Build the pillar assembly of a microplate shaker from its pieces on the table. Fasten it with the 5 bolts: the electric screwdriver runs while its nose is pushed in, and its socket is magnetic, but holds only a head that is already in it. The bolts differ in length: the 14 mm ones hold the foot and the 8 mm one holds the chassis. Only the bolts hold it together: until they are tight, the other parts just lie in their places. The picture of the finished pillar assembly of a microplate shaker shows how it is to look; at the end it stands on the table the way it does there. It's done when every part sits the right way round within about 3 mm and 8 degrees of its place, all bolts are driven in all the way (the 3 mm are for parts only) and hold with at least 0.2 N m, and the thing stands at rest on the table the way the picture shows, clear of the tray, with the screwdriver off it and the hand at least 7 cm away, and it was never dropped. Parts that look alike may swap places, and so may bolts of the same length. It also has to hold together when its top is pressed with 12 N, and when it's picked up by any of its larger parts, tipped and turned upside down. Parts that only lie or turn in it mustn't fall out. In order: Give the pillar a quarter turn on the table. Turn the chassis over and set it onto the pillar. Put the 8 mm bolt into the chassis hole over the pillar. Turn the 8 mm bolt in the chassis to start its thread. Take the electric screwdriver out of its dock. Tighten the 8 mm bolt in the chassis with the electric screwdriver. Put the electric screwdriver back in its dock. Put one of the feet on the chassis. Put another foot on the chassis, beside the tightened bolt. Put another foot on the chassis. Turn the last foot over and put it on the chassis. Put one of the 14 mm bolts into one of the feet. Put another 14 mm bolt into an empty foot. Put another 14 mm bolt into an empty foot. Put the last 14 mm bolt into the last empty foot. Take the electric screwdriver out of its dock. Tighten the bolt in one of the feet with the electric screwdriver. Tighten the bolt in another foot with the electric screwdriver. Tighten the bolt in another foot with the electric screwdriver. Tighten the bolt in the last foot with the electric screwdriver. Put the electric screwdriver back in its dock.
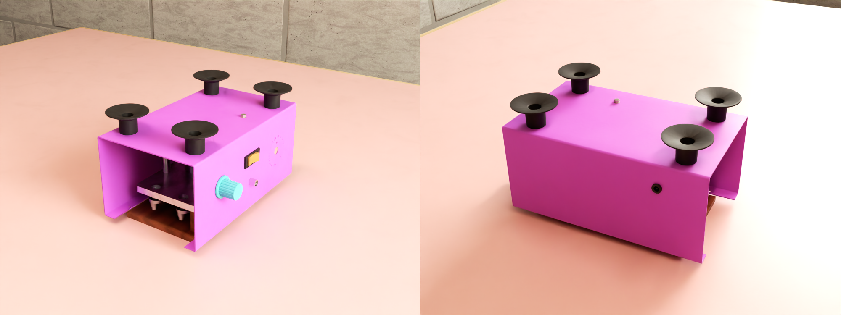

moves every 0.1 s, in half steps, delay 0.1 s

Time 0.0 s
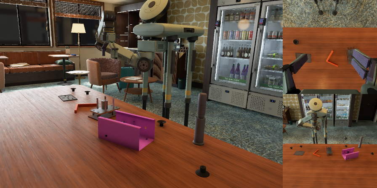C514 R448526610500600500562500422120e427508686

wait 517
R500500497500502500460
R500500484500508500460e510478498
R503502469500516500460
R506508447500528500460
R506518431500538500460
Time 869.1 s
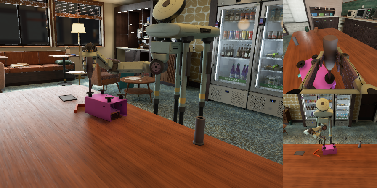C514 R431537549521534408403499478031e448553683

hold
hold
R500508497
hold
hold
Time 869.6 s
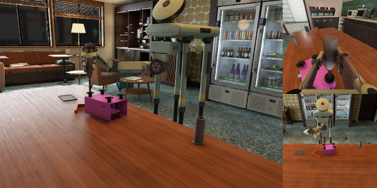C514 R431537549521534408403499478031e448553682

hold
hold
hold
hold
hold
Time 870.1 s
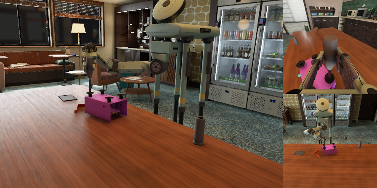C514 R431537549520534408403499478031e448552682

R500508500
hold
hold
R498506499
hold
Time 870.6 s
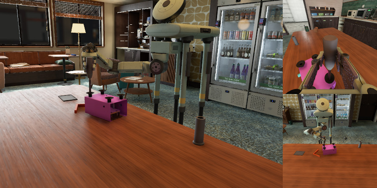C514 R431537549520534408403499478031e448553683

R498508499
hold
hold
hold
hold
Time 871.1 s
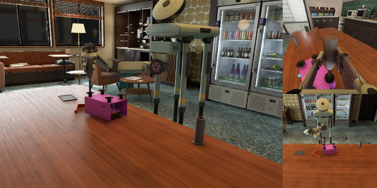C514 R431537549520534408403499478031e448553683

hold
hold
hold
hold
hold
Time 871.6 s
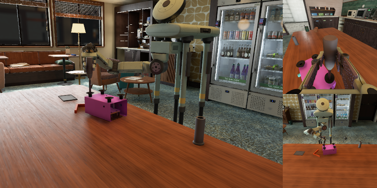C514 R431537549520534408403499478031e448553683

hold
hold
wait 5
R498508499
hold
hold
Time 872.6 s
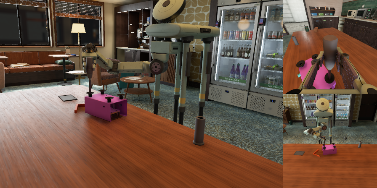C514 R431537549520534408403499478031e448553683

hold
R498508499
hold
hold
R498508499
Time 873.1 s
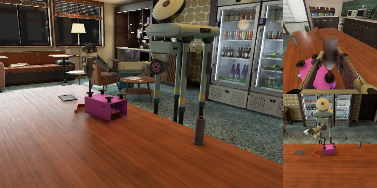C514 R431537549521534408403499478031e448553683

hold
R498508499
hold
R498510499
hold
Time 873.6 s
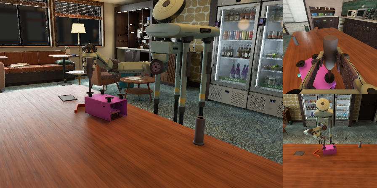C514 R431537549521534408403499478031e448553683

hold
hold
hold
R498510499
hold
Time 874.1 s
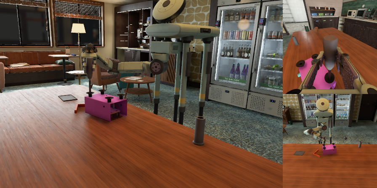C514 R431538549521534408403499478031e448553683

hold
hold
hold
hold
hold
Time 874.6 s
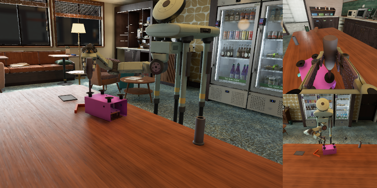C514 R431538549521534408403499478031e448554683

hold
hold
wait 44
R498504499
R498500499
R498494499
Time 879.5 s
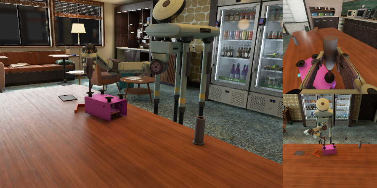C514 R431538549521534408403499478031e448554683

R498488499
R498478499
R500466503499498502500
R506466508499492502500
R511472515500484500500
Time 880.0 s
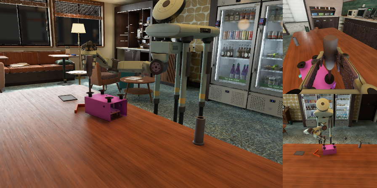C514 R431534549521535409403499477031e447551682

R517478523500472500500
R524486531500464500500
R528496535498460499500
R528504535498464499500
R525508529500472500500
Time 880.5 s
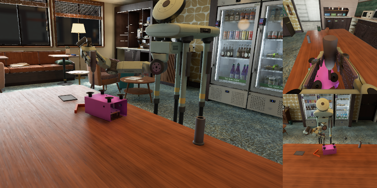C514 R436529555543535416411499454031e446552677

R517508523500480500500
R509504511
hold
hold
hold
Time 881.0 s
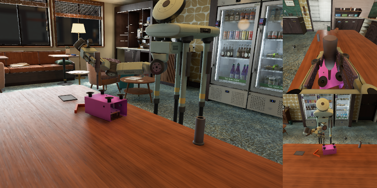C514 R440530560555534424419499441031e445555674

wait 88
R503500503
R506500508500496500500
R511502512500494500500
R514502515500492500500
R518504518498490499500
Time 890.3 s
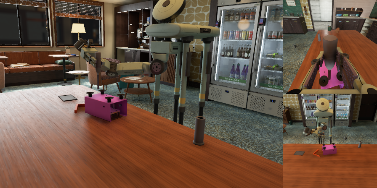C514 R441531561556534425420499440031e445555675

R519502521500490497500
R516504519501490498500
R510504513500492500500
R506506508
R503508503
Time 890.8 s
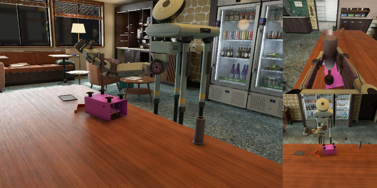C514 R445532566562534430425499434031e446558676

R502508501
R500506500
hold
hold
hold
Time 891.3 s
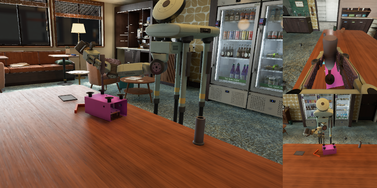C514 R445534566563534430426499433031e446559676

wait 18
R500500497502500501500
hold
hold
hold
hold
hold
hold
hold
R500502500
hold
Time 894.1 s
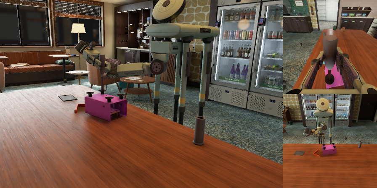C514 R445534566563535430426499433031e446558676

R500504500
hold
R497502500
hold
hold
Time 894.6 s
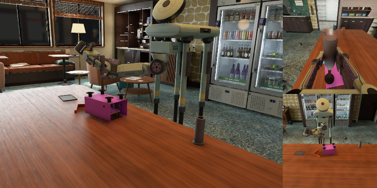C514 R445535565563535430426499433031e446559676

hold
R503498500
hold
hold
R499500502
